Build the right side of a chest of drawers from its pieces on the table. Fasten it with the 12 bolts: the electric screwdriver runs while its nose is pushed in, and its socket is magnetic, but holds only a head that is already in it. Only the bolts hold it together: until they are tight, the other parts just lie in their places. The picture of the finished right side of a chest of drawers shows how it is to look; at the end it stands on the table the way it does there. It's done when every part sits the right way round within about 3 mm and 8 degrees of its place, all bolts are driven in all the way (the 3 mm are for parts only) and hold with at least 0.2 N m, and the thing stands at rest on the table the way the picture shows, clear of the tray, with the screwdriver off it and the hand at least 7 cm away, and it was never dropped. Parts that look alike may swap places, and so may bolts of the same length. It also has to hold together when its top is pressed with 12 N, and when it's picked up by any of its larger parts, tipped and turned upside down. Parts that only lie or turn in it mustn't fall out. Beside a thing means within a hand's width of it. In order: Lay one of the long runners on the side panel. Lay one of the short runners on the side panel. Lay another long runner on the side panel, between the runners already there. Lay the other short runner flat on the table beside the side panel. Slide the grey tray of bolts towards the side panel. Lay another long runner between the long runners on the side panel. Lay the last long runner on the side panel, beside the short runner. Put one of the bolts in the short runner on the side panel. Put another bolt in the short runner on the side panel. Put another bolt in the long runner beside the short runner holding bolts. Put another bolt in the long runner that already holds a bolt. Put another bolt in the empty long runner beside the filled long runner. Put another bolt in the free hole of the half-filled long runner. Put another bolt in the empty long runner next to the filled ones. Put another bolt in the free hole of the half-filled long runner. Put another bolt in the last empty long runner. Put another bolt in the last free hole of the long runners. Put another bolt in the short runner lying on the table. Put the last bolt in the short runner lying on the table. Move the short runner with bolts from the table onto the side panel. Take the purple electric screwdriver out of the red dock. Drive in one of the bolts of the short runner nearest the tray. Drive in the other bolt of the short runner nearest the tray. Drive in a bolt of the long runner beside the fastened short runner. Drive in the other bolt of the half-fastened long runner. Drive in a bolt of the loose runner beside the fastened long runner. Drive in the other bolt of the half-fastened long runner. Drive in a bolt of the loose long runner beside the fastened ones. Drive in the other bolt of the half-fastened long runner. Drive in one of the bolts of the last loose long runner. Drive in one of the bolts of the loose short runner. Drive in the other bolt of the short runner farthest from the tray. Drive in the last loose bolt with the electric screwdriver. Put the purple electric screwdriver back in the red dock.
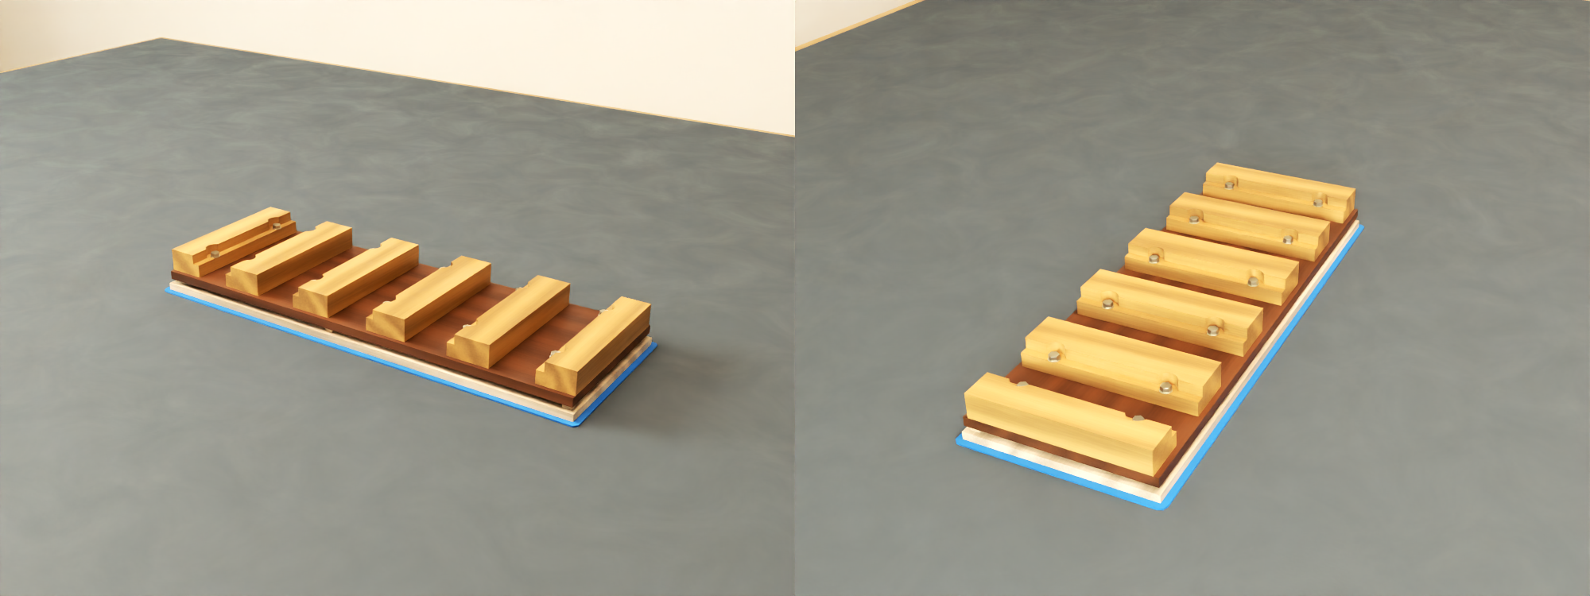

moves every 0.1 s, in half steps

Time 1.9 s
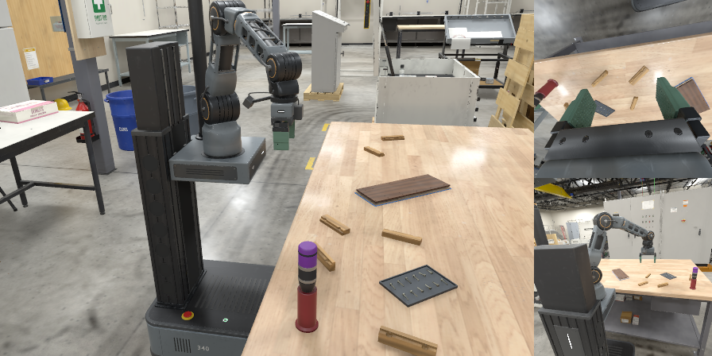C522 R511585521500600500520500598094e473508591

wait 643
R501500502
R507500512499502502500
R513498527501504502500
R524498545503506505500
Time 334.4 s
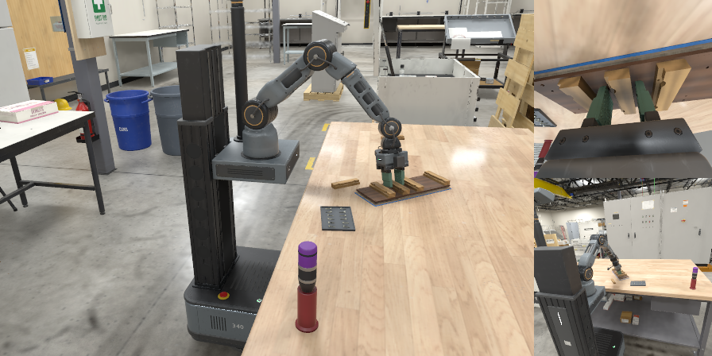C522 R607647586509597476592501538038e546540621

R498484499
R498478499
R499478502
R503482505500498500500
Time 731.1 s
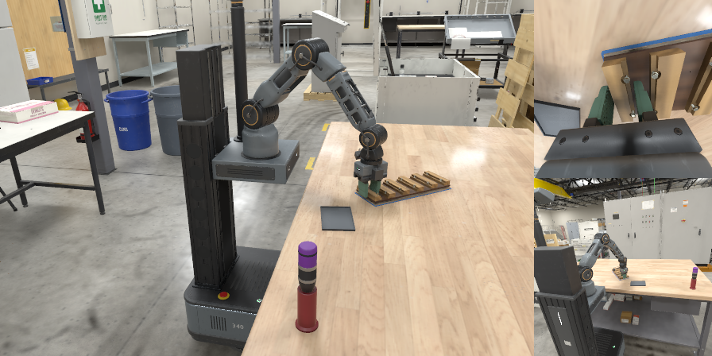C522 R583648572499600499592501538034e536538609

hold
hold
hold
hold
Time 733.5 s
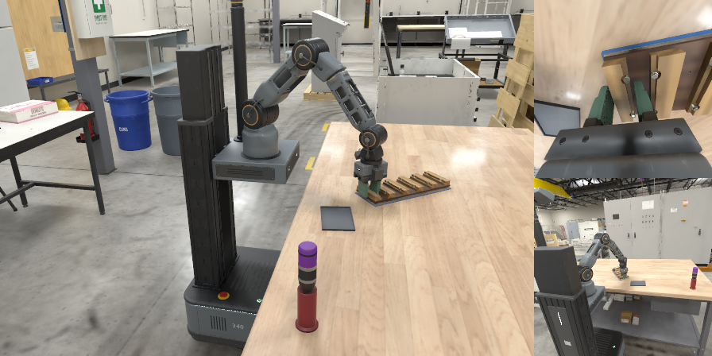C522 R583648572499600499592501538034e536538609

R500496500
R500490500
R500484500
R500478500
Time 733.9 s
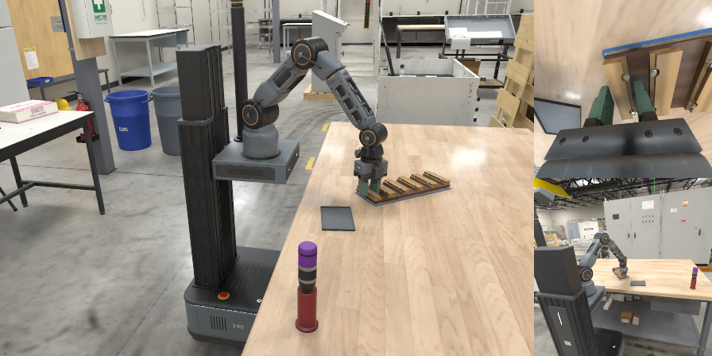C522 R583647572499600499592501538034e536537610

R499476502
R499478504500498500500
R493472508502492501500
R486458517505484504500
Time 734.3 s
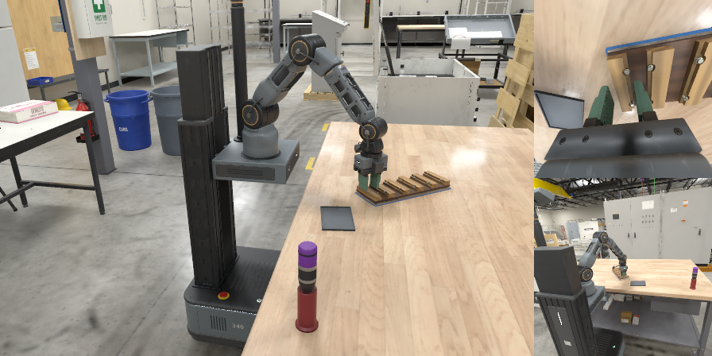C522 R582642573499600500592501540034e533534612

R475442528508474507500
R465428539512466508500
R461422545514460510500
R458418548514456510500
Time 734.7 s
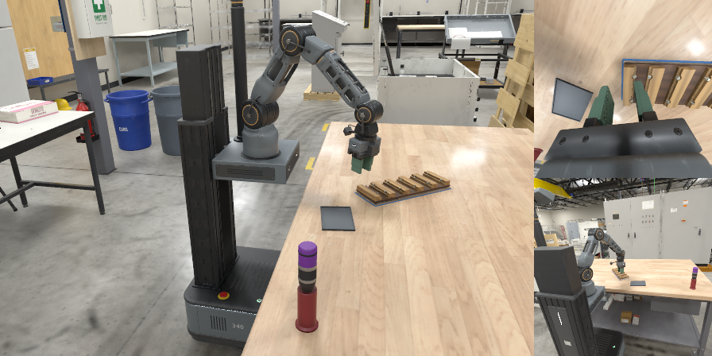C522 R576627581493600506580502560034e526526618

R461424546514458510500
R464432543512464510500
R473448534510472507500
R482464524507480504500
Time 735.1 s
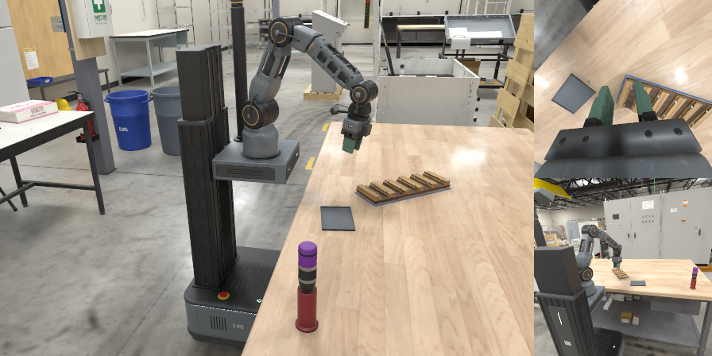C522 R569614589485598511562500579034e517521626

R490480514505488504500
hold
hold
hold
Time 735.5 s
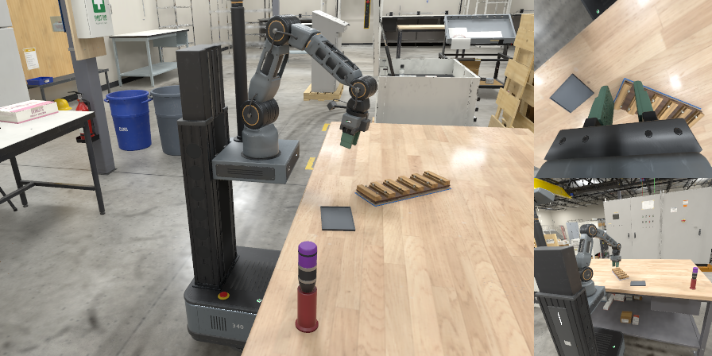C522 R567611591483598512557500582034e516520627

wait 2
R500496500
R500488500e500488500
R500474500e500474500
R500462500e500460500
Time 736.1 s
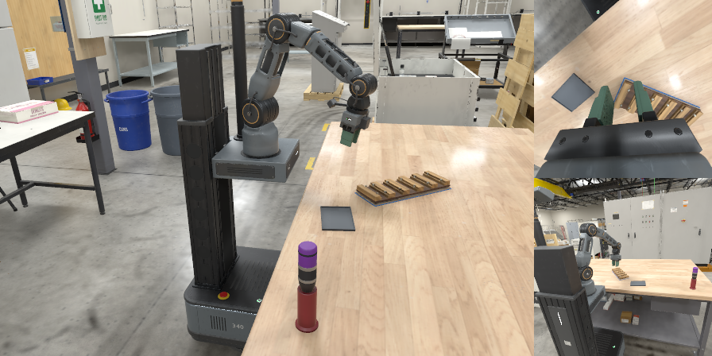C522 R567608591483598512557500582034e516517627

R500452500e500450500
R500444500e501440498
R500436500e502432499
R500430500e503422497
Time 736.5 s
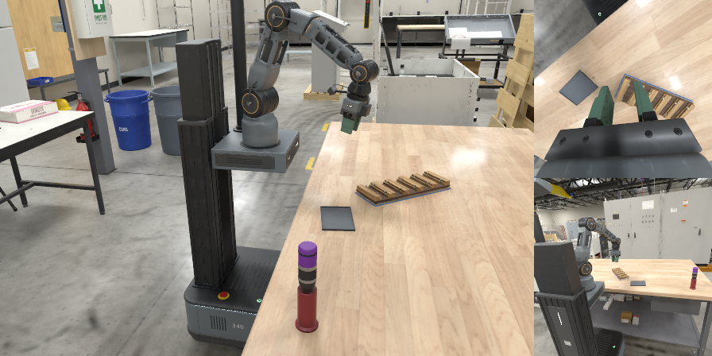C522 R567598591483598512557500582034e515507628

R500428500e506414495
R500430500e511406493
R500434500e514402490
R500440500e516400488
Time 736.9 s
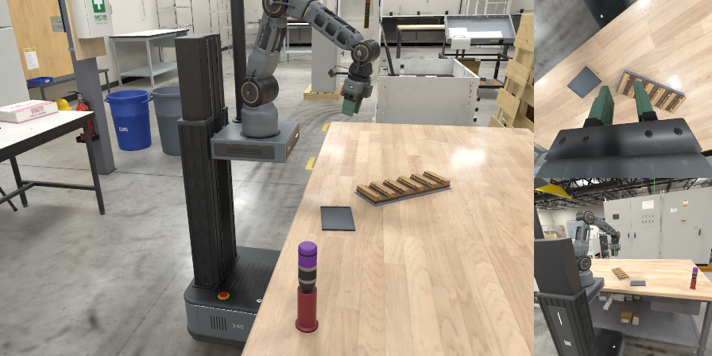C522 R567582591483598513557500582034e513497629

R500448500e519402487
R500460500e521410486
R500474500e521422486
R500486500e519440487
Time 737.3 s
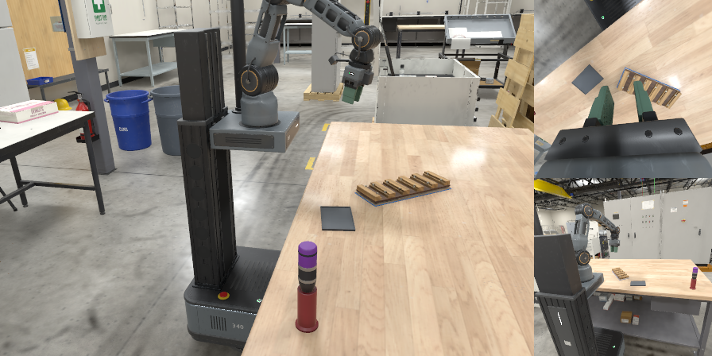C522 R567574591483598513557500582034e514487629

Re516458490
hold
hold
hold
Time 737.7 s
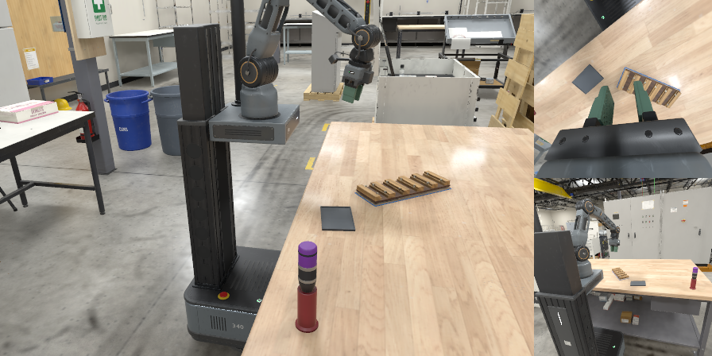C522 R567573591483598513557500582034e516482627

hold
hold
hold
hold
R499500498 B498500496
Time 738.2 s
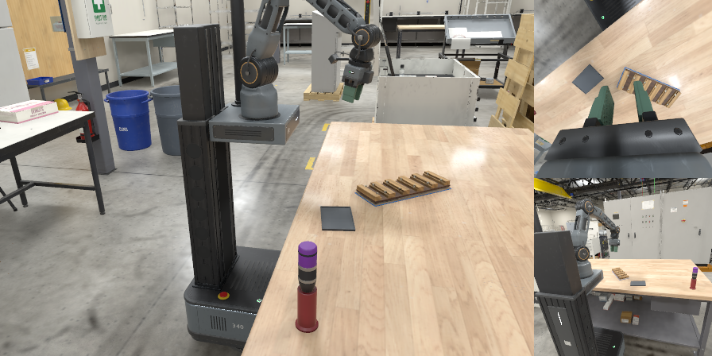C522 R567573591483598512557500582034e516482627

R495500494500502500500 B496500490
R490500486500504500500 B493500481
R487498481500506500500 B489500473
R486500479500508500500 B486500466
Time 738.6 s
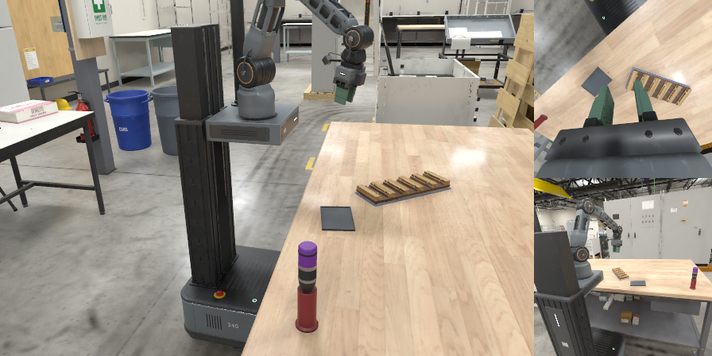C522 R559573584484598514565500576034e512482625

R481498480500508500500 B483501459
R483500480500506500500 B481501452
R483500480500506500500 B478501446
R482500482500506500500 B475501441
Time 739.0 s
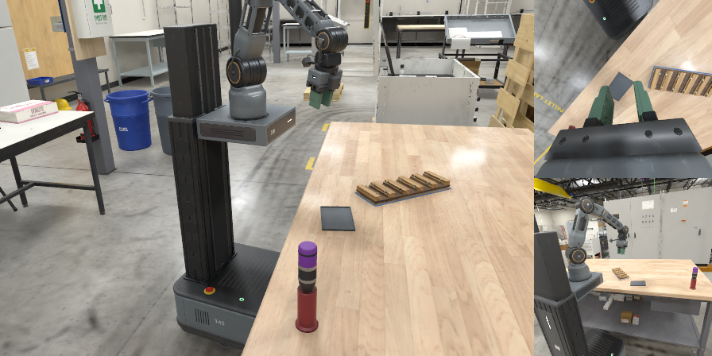C522 R540573573487598516576499565034e500482622

R482498484500506500500 B472502434
R483498486500506500500 B471502429
R485500489500506500500 B469502425
R486500491 B468502423
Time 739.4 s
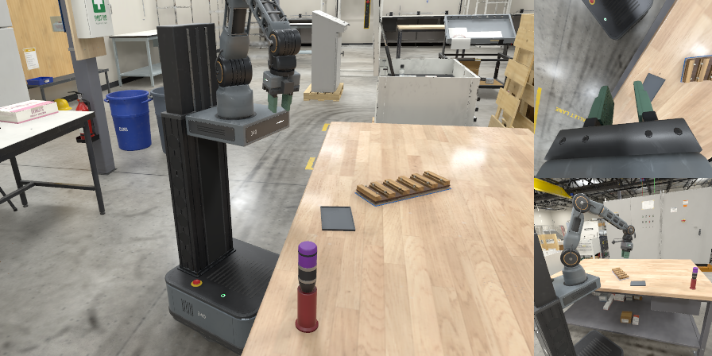C522 R505573563492598520591499541034e482482621

R487500494498502499500 B466503419
R487500494498504499500 B465503415
R489500496500504500500 B465503415
R494500498 B464503414
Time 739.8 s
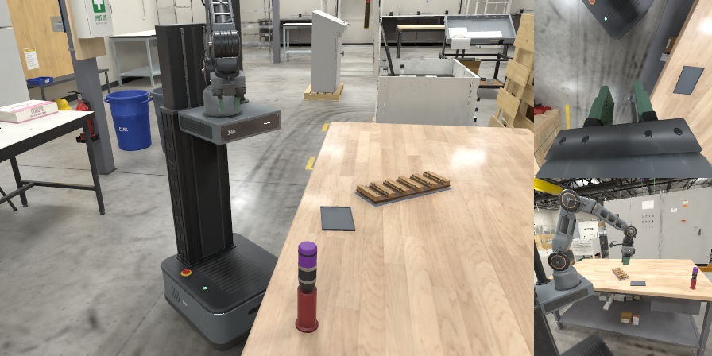C522 R472573563497598520598499519034e461482626

R496500499 B463503413
R496500501 B463503413
B464503413
B465503415
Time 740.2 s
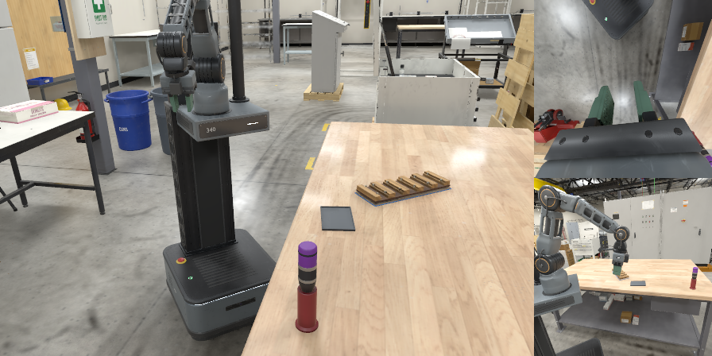C522 R431573575503598521600499490034e442482636

R504498499 B466503418
R508498500 B467503421
R511500497500498500500 B468503425
R513500498500496500500 B470503430
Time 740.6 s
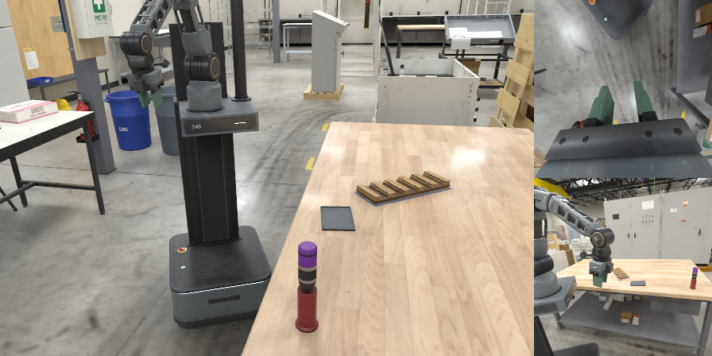C522 R405573592507598520595499469034e428482650

R516500496500496500500 B472502435
R518500495500496500500 B474502440
R519500493500496500500 B477502445
R519500493500496500500 B480502450
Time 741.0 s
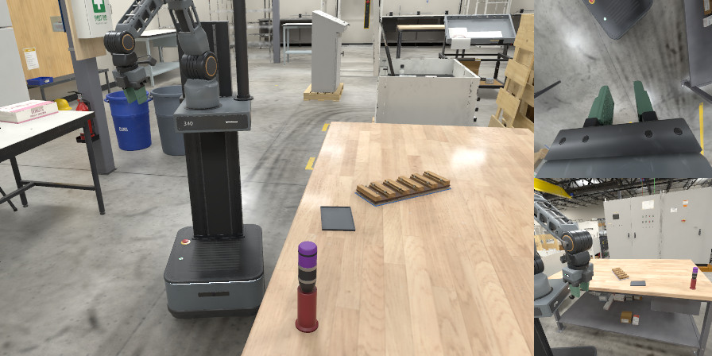C522 R390573608510598518589499455034e420482662

R519500493500494500500 B482502457
R521500492500494500500 B485501464
R522498490500494500500 B488501471
R523500486500494500500 B491501478
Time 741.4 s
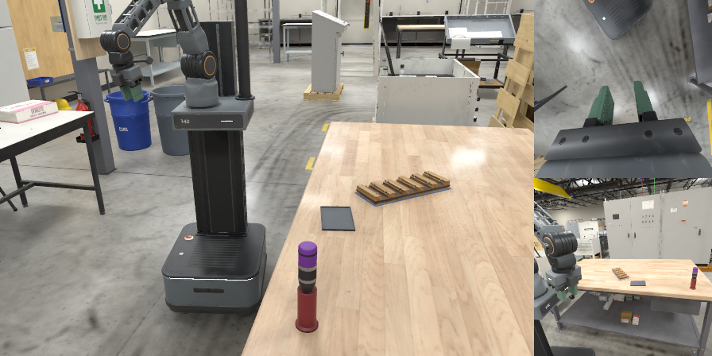C522 R385573616511598518587499450034e417482670

R521500487500494500500 B494501484
R522500490500494500500 B498501492
R522500490500494500500 B504501496
R519500491500494500500 B513501498
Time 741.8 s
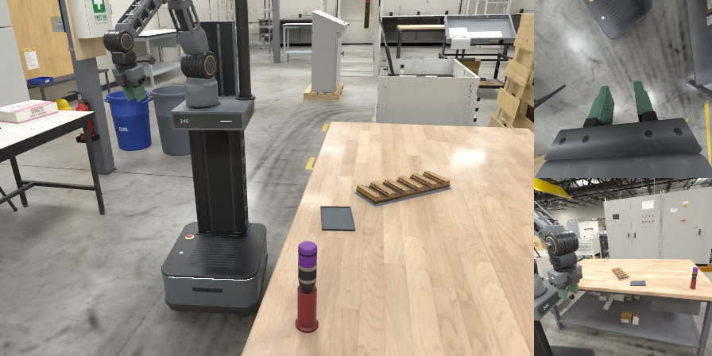C522 R388573616510598518588499452034e417482671

R511500493 B524501497
B535501495
R499502498 B545500492
R496502501 B554500492
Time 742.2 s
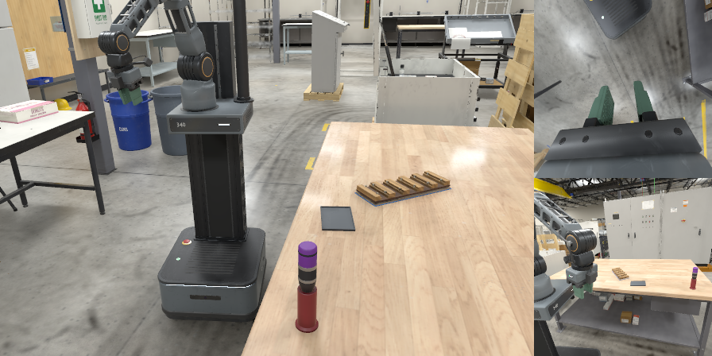C522 R388573601510598518589499454034e417482657

B561500493
R498500499 B566499494
B569499494
B570499495
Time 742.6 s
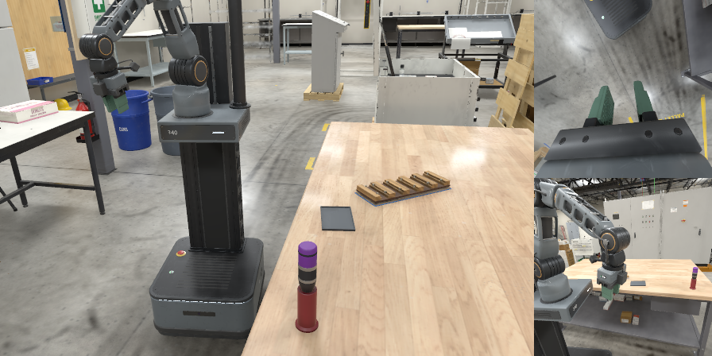C522 R385573575510598518589499454034e414482631

R501500498 B570499497
B566499497
R502498501500498500500 B562499498
R502498501 B555499499
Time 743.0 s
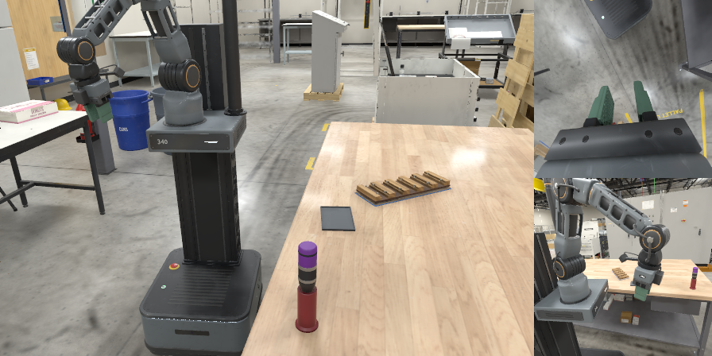C522 R382573544510598518589499454034e411482603

B547499499
R502500501 B538499500
R503498503 B528499501
B516499502
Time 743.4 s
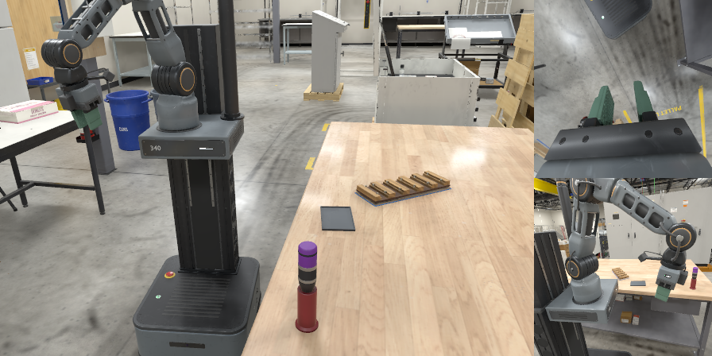C522 R380573530510598519589499454034e409482587

R504500501
hold
hold
hold
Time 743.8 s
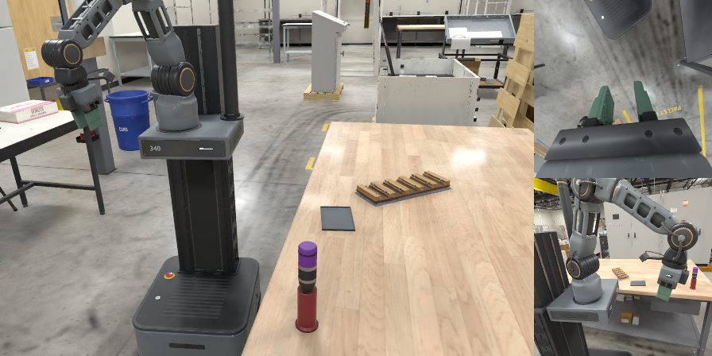C522 R381573529510598518589499454034e409482585

R498500499
R498498501
hold
hold
hold
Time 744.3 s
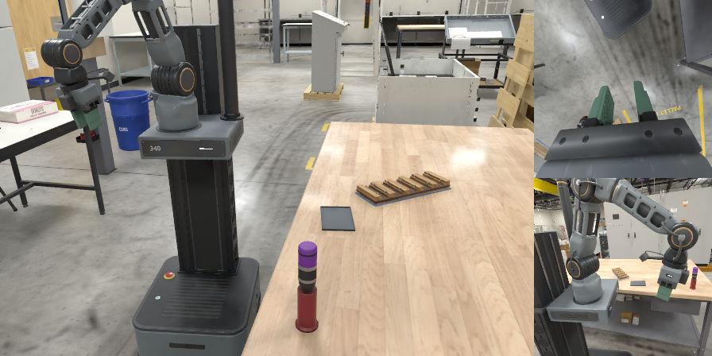C522 R381573529510598518589499454034e409482585

hold
B500500500
hold
B501500502
R505500497500498500500 B503500508
R512500495500496500500 B505500516
R519500491500494500500 B508500526
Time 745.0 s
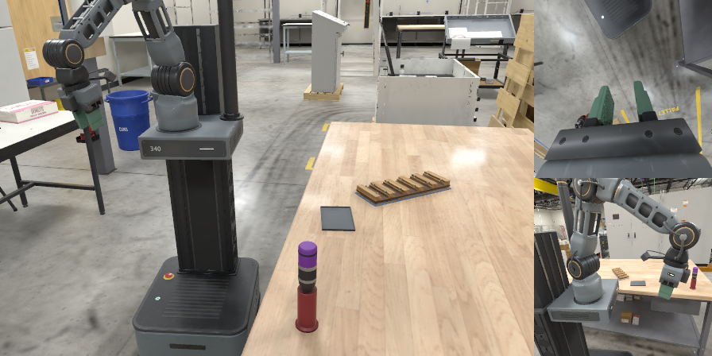C522 R383573527510598519590499457034e410482584

R524500491500494500500 B511500533
R526500489500492500500 B514501541
R526500489500492500500 B516501548
R525500493500494500500 B518501554
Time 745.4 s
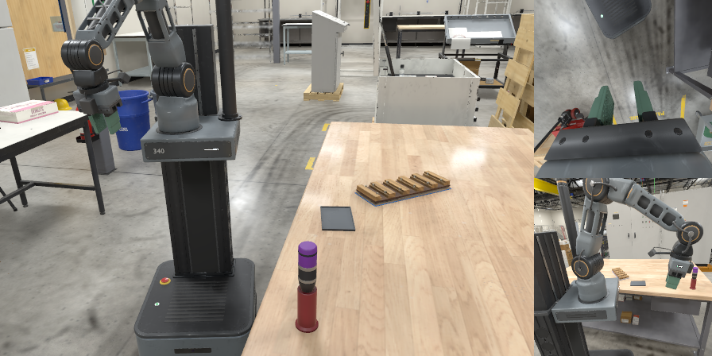C522 R399573516506598520596499472034e416482577

R522500496500494500500 B520501559
R520500496500494500500 B522501565
R520500496500494500500 B524502572
R521500498500494500500 B526502577
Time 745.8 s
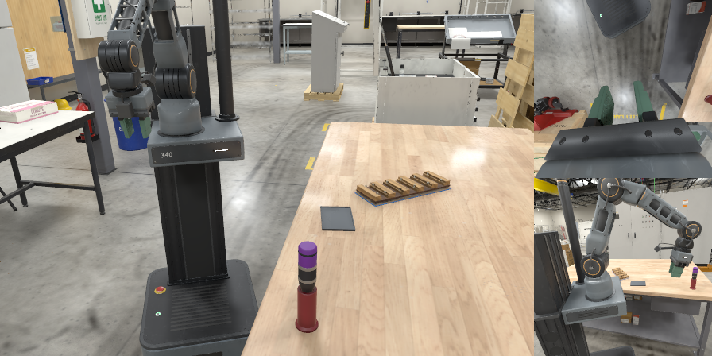C522 R420573506502598521600500491034e426482567

R521500500500494500500 B527502580
R514500502500496500500 B528502583
R512500502 B529503586
R511500504500496500500 B530503589
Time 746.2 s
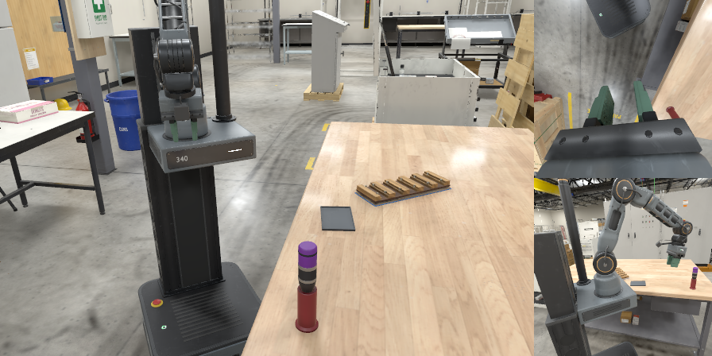C522 R450573497497598521599500517034e441482558

R510500501 B530503589
R504500501 B531503588
B531503589
B530503587
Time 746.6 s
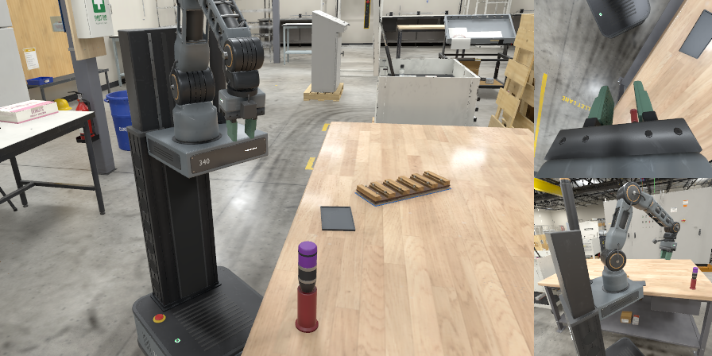C522 R488573497491598519589500546034e458482552

B529503585
R496500499500502500500 B529503582
R495500496 B528503578
R492500493500502500500 B527503575
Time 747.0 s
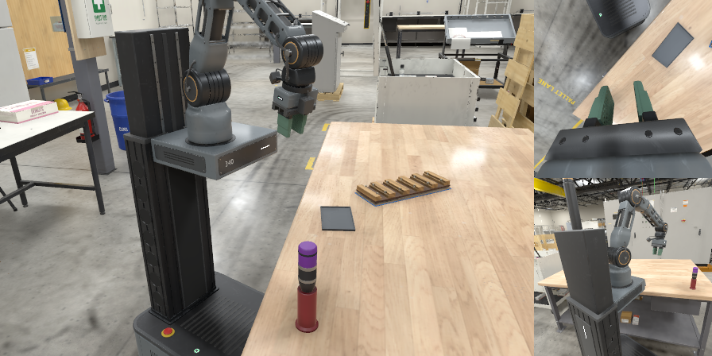C522 R517573504486598516575500566034e475482550

R490498493500504500500 B525502571
R490500491 B523502566
R490500491501504498500 B522502561
R491500489500504500500 B520502557
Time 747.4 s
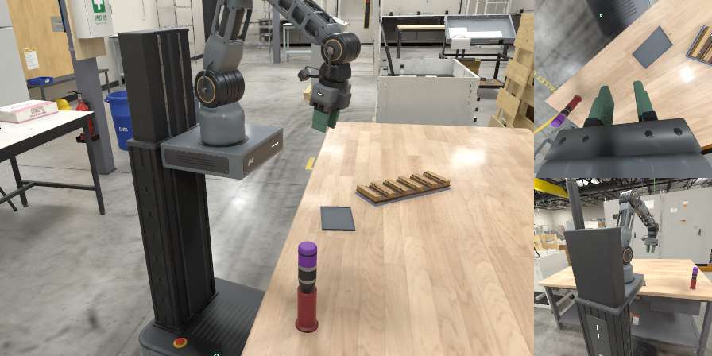C522 R538573513484598514563499578034e488482552

R491500487500506500500 B517502550
R488500484500506500500 B515502543
R486500483500506500500 B513501537
R489500482500506500500 B510501529
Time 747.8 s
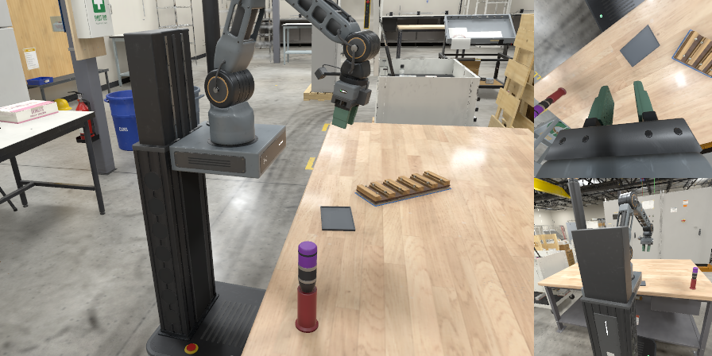C522 R550573519483598512556499583034e497482553

R487500479500506500500 B507501522
R486498479500506500500 B505501515
R487500479500506500500 B502501508
R489500480500506500500
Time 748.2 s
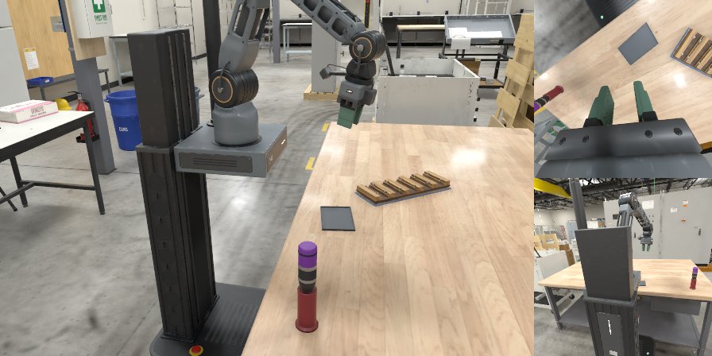C522 R552573518483598512556499583034e499482553

R488500484500506500500
R493500489
R497500495500502500500
hold
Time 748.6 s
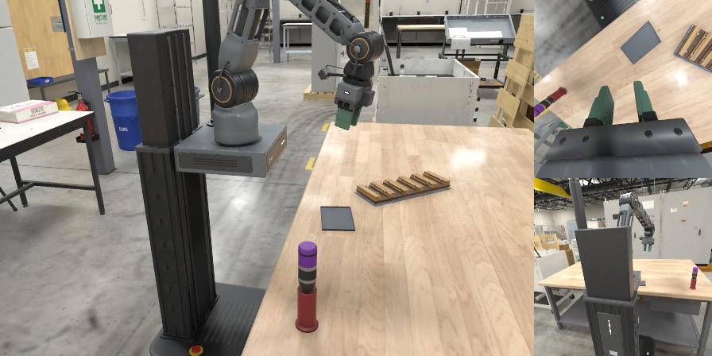C522 R550573516483598513558499582034e499482552

R499498498
R499500498
hold
hold
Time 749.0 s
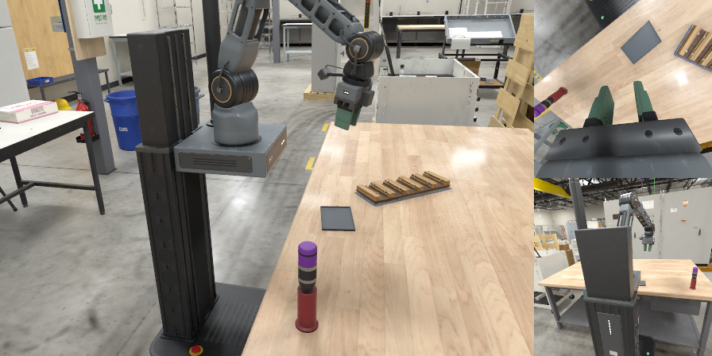C522 R550573515483598513558499582034e499482552

hold
B500500500
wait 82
R497502491
R492506479501498498526
R486514458499494498500
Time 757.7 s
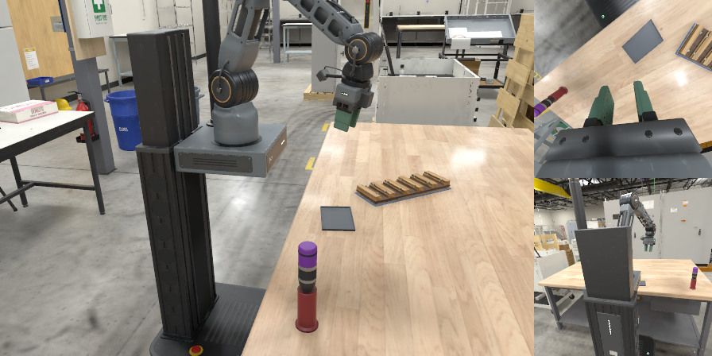C522 R549573512484598513557498582034e499482551

R481520440497492497500
R476524421497490495500
R471528410497490495500
R467530402497490495500
